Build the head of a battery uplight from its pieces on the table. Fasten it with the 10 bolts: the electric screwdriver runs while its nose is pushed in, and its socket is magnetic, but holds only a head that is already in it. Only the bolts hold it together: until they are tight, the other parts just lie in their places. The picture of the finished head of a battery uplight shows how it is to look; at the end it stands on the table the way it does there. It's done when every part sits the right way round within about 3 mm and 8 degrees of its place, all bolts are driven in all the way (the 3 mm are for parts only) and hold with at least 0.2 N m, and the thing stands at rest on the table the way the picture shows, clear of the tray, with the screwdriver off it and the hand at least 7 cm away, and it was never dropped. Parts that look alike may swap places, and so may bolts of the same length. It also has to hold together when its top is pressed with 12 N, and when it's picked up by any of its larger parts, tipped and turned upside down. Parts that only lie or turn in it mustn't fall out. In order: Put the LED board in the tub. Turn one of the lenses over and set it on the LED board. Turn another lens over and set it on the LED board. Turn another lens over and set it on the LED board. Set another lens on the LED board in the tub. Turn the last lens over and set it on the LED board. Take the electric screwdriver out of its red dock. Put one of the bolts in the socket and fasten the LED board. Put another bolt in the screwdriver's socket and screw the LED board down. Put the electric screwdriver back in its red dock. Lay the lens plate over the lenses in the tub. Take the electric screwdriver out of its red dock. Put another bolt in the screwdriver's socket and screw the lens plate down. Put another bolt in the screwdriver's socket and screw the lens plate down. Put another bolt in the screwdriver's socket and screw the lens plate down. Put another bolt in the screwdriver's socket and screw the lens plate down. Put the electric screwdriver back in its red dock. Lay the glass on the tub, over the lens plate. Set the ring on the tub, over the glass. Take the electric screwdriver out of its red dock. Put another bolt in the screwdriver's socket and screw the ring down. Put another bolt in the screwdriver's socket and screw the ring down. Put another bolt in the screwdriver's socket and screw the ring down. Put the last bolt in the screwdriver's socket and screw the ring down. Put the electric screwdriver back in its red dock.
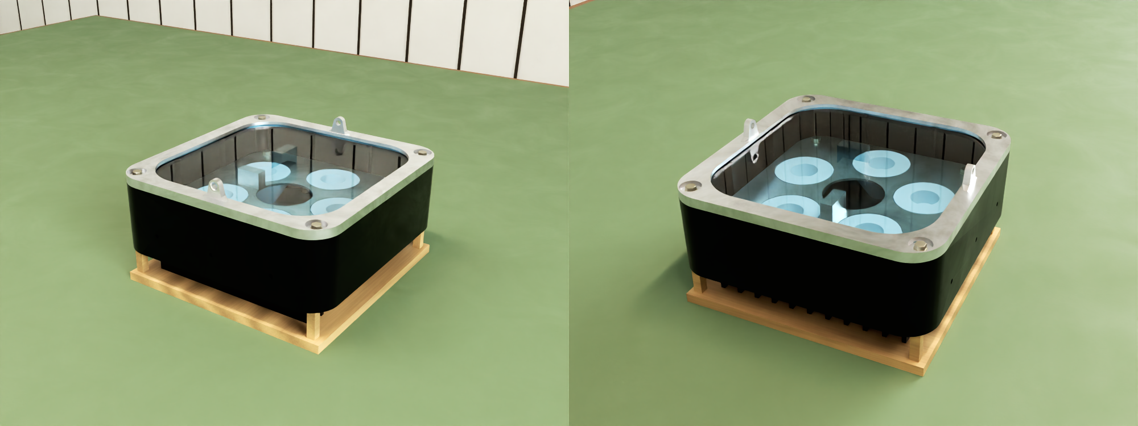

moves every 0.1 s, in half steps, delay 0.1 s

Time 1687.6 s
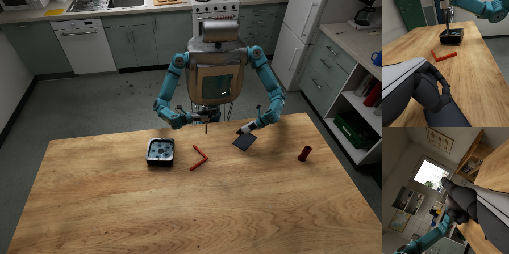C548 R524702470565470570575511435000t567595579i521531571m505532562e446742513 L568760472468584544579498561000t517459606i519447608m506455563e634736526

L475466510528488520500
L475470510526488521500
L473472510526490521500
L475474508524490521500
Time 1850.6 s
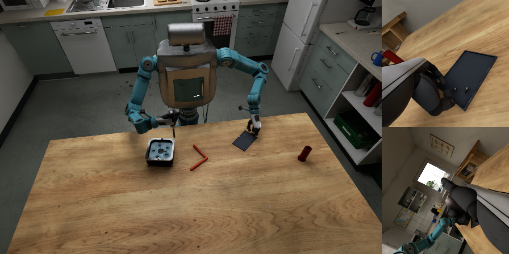C548 R478702464564471572576508436000t566595579i521531569m505532560e401743506 L590779483481598495459497591005t517467606i518438608m507457574e614724578

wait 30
L500502500
L497506497
L495514497
L493520496498500500500
L494522499
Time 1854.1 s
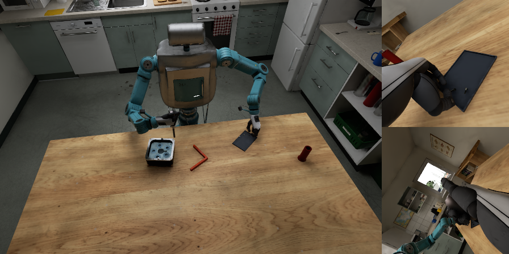C548 R478702464564471572576508435000t566595579i521531569m505531560e401743506 L590781483481598495460497591005t517467606i518438608m507457574e613726577

L496520499
L498516500
L498510500
hold
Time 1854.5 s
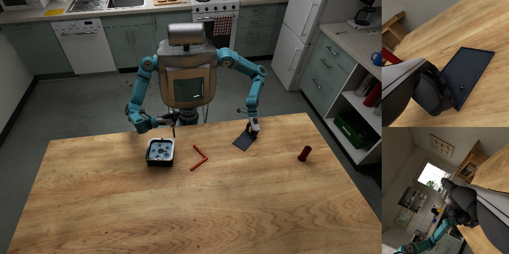C548 R478702464564471572576508435000t566595579i521531569m505531560e401743506 L589785483481598494460498591005t517467606i518438608m507457574e611729577

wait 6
L500502500
hold
L500502500
Li500501500
L500504500t500498499i500503499m500500499
Lt501496498i501504498m500500497
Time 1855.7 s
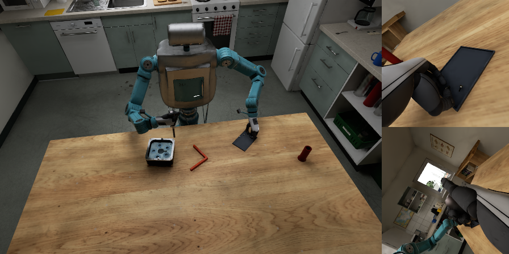C548 R478702464564471572576508435000t566595579i521531569m505531560e401743506 L589786482482598494460498591004t517467606i518439608m507457574e611729577

L500502502
Lt500497499m500500497
Lt500498500i500501500m500500497
L500502500m500500497
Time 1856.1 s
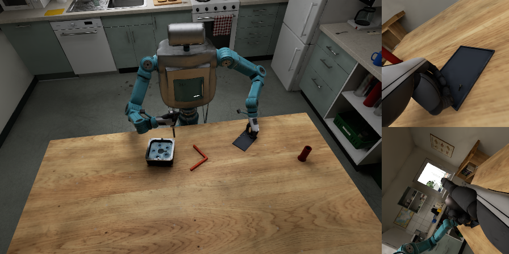C548 R478702464564471572576508435000t566595579i521531569m505531560e401743506 L589786483481598494460498591000t518463604i519442606m507457571e611730577

Lt500499500i499501500m500500497
L500500500t500498500i500502500m500500497
Lm500500497
Lm500500497
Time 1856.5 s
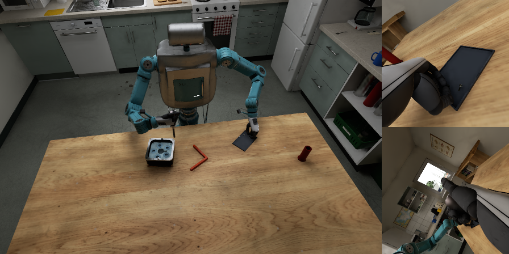C548 R478702464564471572576508435000t566595579i521531569m505531560e401743506 L589786483482598494460498591000t518462605i519444606m507457567e611730577

Lm500500497
Lm500499498
Lt500504502i499497502m500499500
Lt500501501i500499501m500500504
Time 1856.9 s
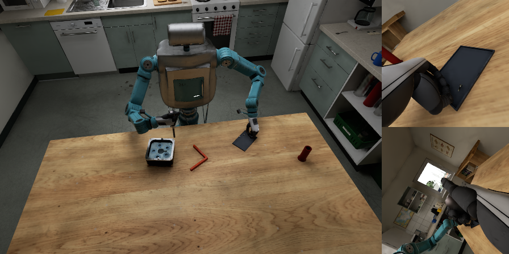C548 R478702464564471572576508435000t566595579i521531569m505531560e401743506 L589786483482598494460498591000t518461605i519445606m507456563e611730577

Lt500498500i500502500
Lm500500501
L500504500t500497499m500499498
Lt500498499i500502500
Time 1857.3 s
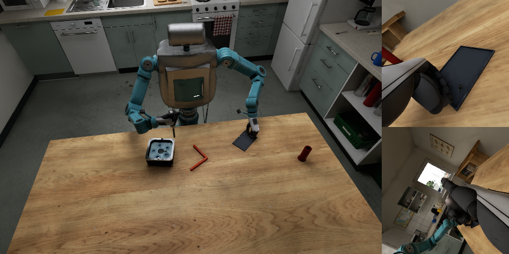C548 R478702464564471572576508435000t566595579i521531569m505531560e401743506 L589786483482598494460498591000t518460605i519446606m507456566e611730577

Lm500499498
hold
L500502502
hold
